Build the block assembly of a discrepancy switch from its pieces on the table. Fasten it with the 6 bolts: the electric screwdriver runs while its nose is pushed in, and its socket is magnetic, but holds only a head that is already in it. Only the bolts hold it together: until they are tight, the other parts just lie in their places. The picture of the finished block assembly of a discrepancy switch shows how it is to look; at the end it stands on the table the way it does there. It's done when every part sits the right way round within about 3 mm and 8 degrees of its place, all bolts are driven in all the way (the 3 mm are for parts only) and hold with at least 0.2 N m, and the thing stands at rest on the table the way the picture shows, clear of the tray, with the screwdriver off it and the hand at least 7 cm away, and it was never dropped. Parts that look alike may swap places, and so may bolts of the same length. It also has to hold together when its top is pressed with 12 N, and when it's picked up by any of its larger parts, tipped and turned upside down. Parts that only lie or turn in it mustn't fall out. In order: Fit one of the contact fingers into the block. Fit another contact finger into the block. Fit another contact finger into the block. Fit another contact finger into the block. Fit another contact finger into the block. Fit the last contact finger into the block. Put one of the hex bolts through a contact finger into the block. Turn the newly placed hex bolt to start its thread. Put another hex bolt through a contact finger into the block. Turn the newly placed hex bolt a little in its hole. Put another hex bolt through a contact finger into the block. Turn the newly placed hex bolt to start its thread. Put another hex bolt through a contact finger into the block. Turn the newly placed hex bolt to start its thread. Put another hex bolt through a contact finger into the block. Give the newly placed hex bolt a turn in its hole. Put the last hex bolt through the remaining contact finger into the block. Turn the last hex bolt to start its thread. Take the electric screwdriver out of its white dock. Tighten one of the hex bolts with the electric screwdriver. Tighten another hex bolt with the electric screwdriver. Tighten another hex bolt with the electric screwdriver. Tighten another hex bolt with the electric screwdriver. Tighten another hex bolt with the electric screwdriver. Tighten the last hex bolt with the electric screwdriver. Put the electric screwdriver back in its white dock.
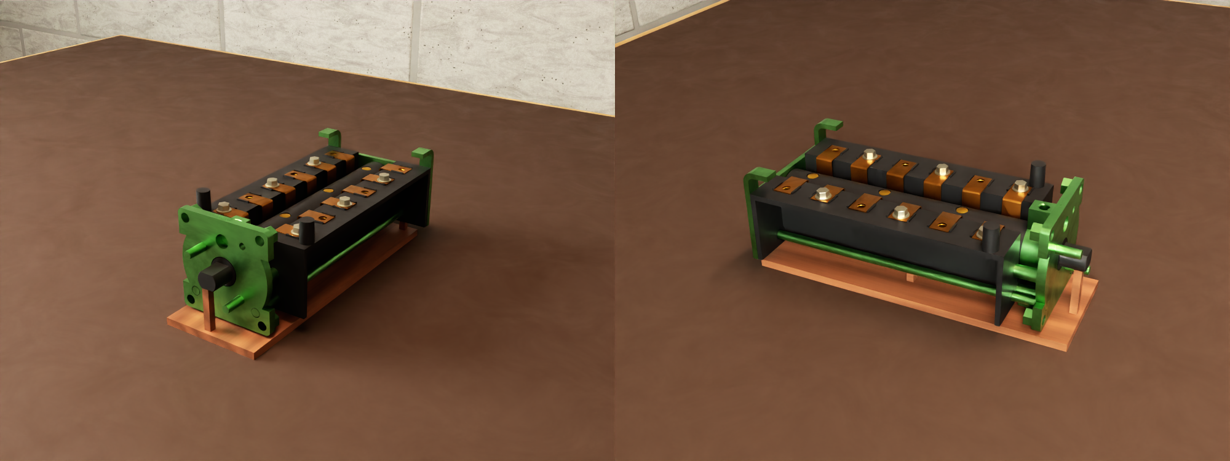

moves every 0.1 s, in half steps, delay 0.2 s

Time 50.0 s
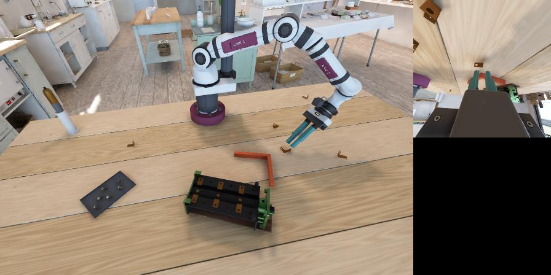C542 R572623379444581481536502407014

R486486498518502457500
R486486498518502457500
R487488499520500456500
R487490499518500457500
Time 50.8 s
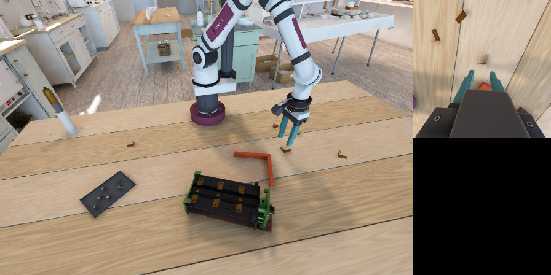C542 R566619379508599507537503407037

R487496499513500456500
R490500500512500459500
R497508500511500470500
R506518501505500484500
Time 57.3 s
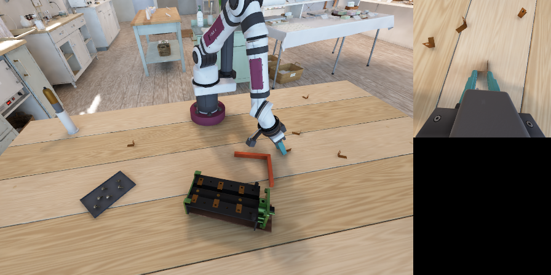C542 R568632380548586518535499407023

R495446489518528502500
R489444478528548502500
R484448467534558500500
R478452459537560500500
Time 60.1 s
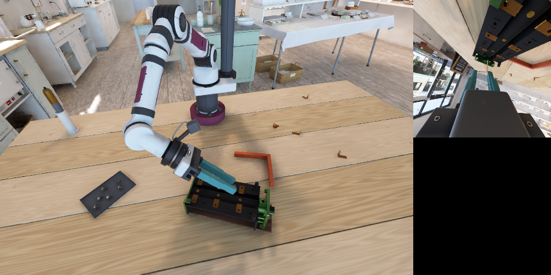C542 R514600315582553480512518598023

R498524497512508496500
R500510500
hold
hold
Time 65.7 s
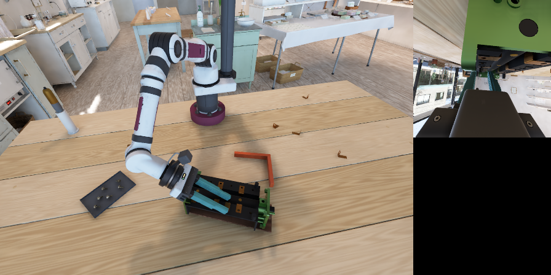C542 R512612312583550478525502597027

R500480500484488519500
R501486502473474534500
R502492506464460549500
R501496509462452557500
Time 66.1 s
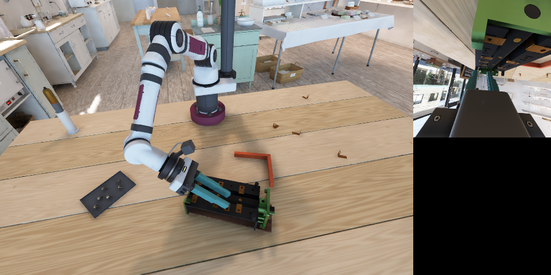C542 R512608313578560479513516598021

R501496509466448559500
R501498509471444558503
R501498509477442556500
R501498509484438556500
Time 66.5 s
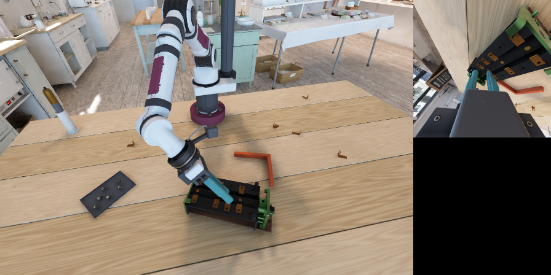C542 R513607315552584486463537585021

R501500509488434555495
R500502507495434551500
R502502506500434547500
R502508506501446536500
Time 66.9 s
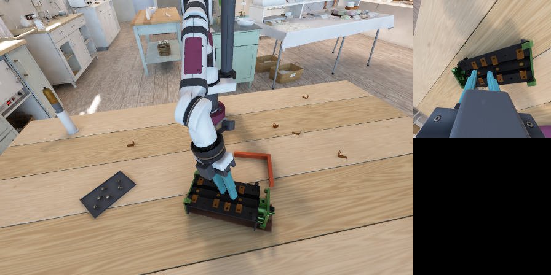C542 R513608318519598495416519551019

R501514504504464522500
R500514503503480510500
hold
R500502500
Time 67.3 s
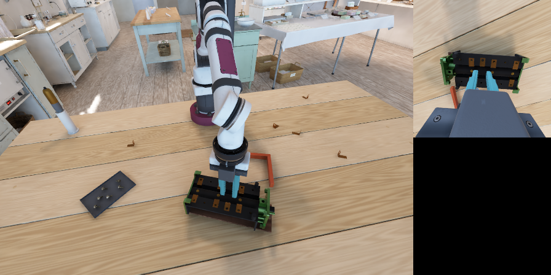C542 R513610319501600499403501524019

hold
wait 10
R500502500
R500514500
R501526502
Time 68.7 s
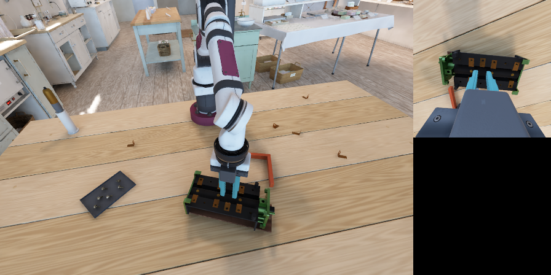C542 R513611319501600499403501523019

R501528502
R502524499
R502518499
R500512500
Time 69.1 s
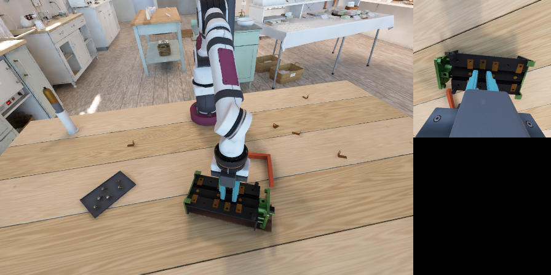C542 R514616319501600499403501523019

R500506500
R499502498
hold
R499500498
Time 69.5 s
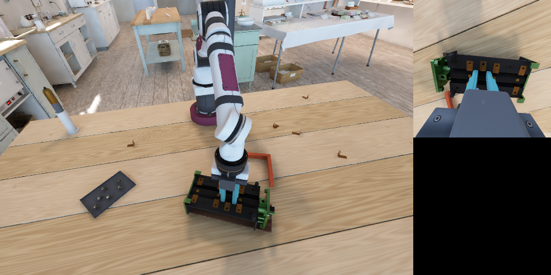C542 R514618319501600499403501523019

R499500498500500500494
R500500500
hold
R502500499500500500496
hold
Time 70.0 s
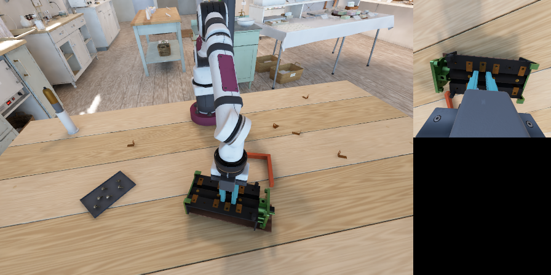C542 R513618319501600499403501523014

R500500500500500500496
R500500500500500500504
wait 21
R500496500
R500488500
R500478500
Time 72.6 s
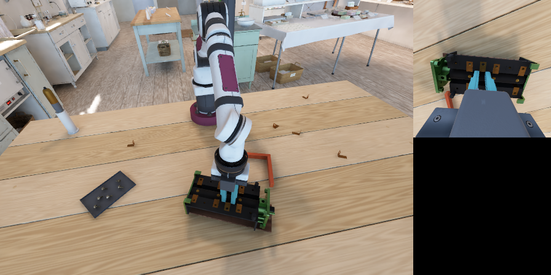C542 R514618319501600499403501523013

R499470498
R508464497
R527460493
R545466490
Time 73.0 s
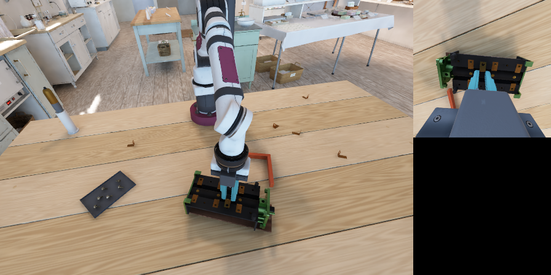C542 R514611318501600499403501523013

R559480489
R559498489
R540514494
R519518496
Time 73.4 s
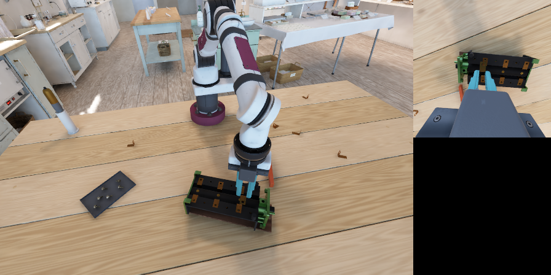C542 R526607316500600500403500523013

R508512497
hold
hold
hold
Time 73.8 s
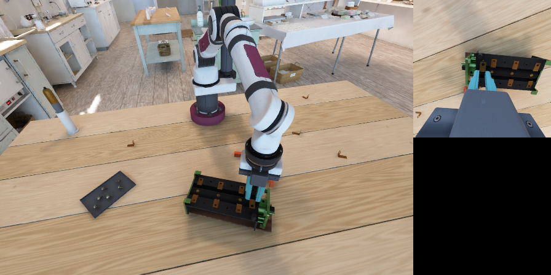C542 R528609315501600499403501523013

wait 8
R500510500
R500522500
R500528500
R500528497
R499524496
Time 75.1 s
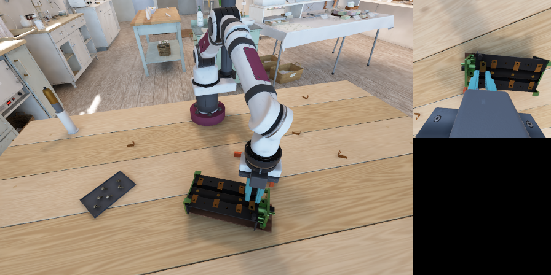C542 R528612316501600500403501523013

R499518498
R499512498
R500508500
hold
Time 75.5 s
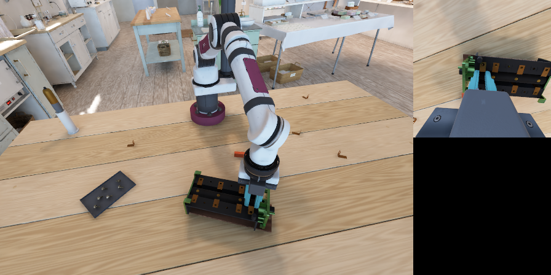C542 R528617315501600499403501523013

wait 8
R499500498
R499500498500500500514
R500500497500500500503
hold
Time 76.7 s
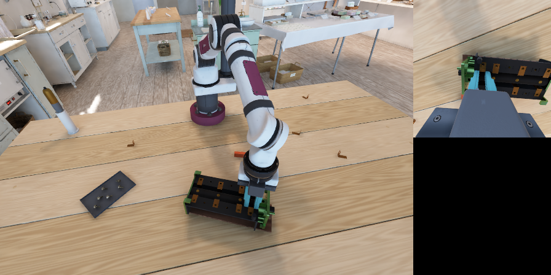C542 R528618315501600500403501523013

R502500499
hold
hold
hold
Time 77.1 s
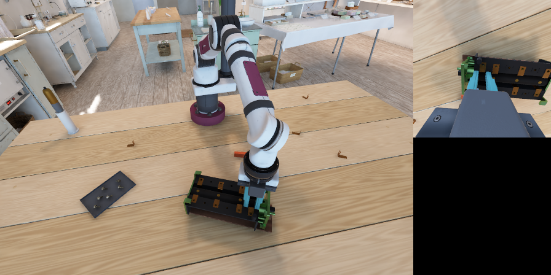C542 R528618315501600500403501523016

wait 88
R500498500
R500492500
R500486500
R500480500
R504472502497504500510
R513462508492518496500
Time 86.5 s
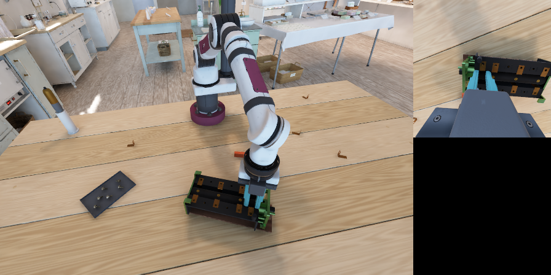C542 R528615315501600499403501523016

R531458519489532491500
R559468537485544483500
R577482548485550479500
R583492556487548475500
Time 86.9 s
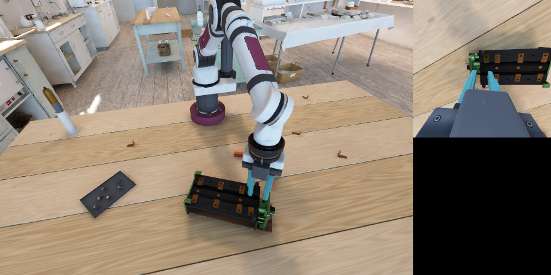C542 R536607319507599490411511544026

R583498561489544471500
R583504561492542469500
R582508562497540465500
R578510564501538464500
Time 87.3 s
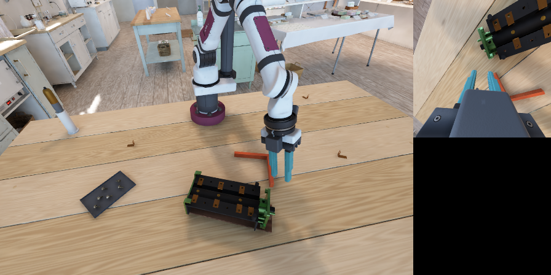C542 R554606331520595476436532570026

R572510562503534466500
R560510553505526469500
R548510542506520474500
R538508532505514479500
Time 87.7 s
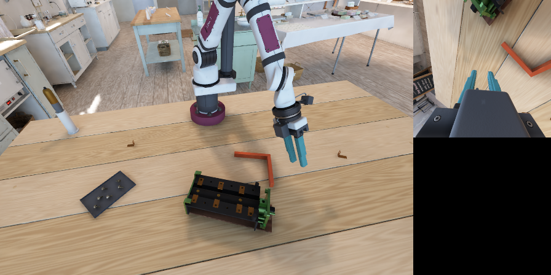C542 R569608344535588469465543583026

R532508527505512484500
R529508526505510484500
R530506528507510483500
R533508533508512480500
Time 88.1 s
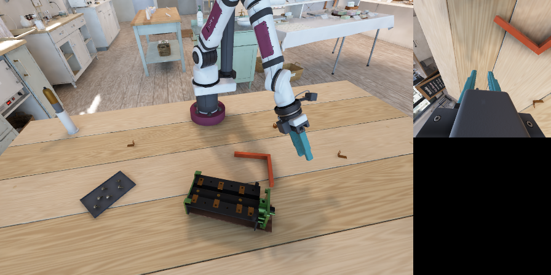C542 R576610350544584468480544587026

R542512541511516475500
R556518553517520468500
R567522562522522462500
R571524564527524458500
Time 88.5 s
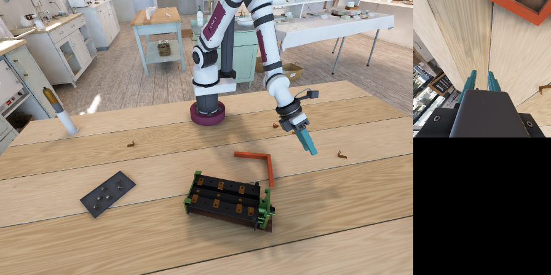C542 R586613359555577469499538592026

R571526560531522458500
R569532551534520458500
R561534537531518465500
R549530516521512478500
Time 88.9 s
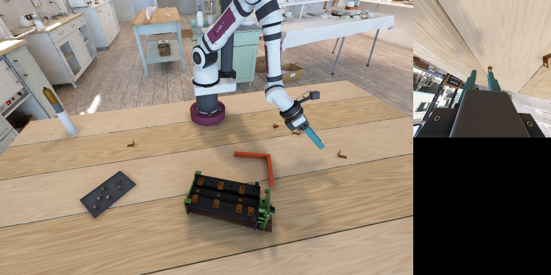C542 R601619372571565473524514596026

R534522503509504489500
R516512498504500495500
hold
hold
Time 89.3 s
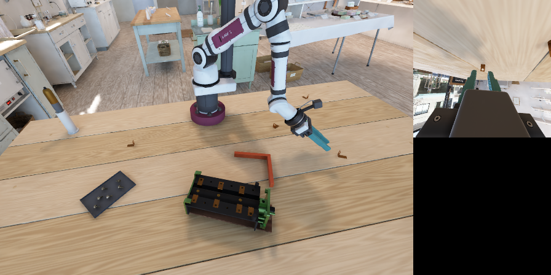C542 R608624373576559475530502595026

hold
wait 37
R503502500
R513510498500502500500
R525518494500504500500
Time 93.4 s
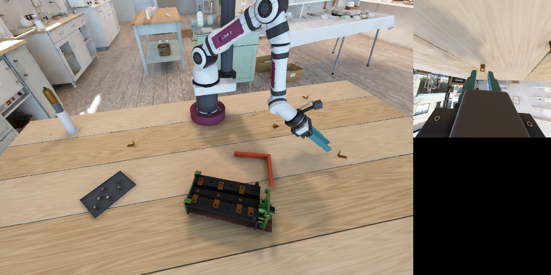C542 R608624373577559475530502595026

R531524492
R531522492500502500500
R524520492
R518516494
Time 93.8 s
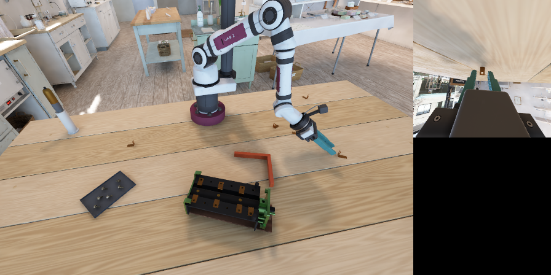C542 R615629372576559473532501595026

R512510496
R508506497
R504504499
hold
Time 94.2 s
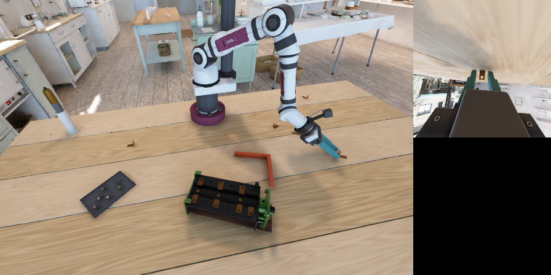C542 R618631371576559473532501595026

R502500499
R502500499500500500494
hold
hold
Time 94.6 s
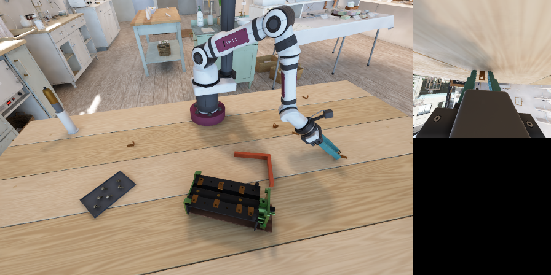C542 R618632370576559473532502595026

hold
R500500500500500500494
hold
R500500500500500500495
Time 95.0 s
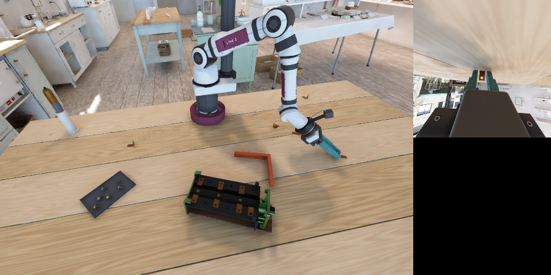C542 R618632371576559473532501595014

hold
R500500500500500500496
R500500500500500500504
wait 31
R500496500
R500486500
R500474500
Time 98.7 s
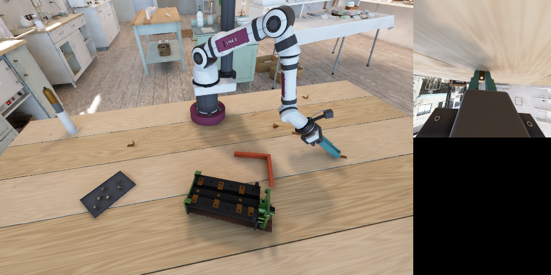C542 R618632371576559473532501595013

R504462502500496500500
R506448505499488498500
R509428513495476496500
R510412520492466496500
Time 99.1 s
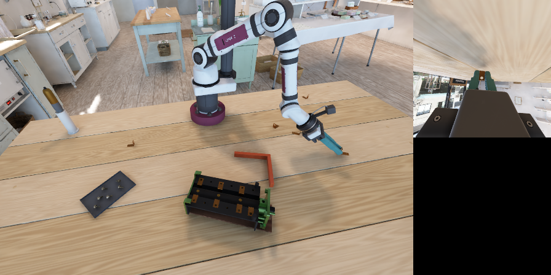C542 R619625371577559475530502595013

R498406524490460500500
R478410524485456506500
R453420517479456515500
R430436506475458523500
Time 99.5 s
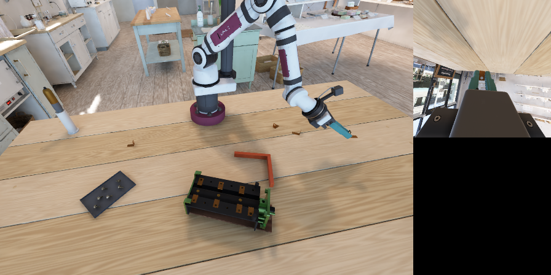C542 R619605376581557491505509599013

R415458492472464530500
R408476482470470534500
R406490472471476535500
R407498464471482535500
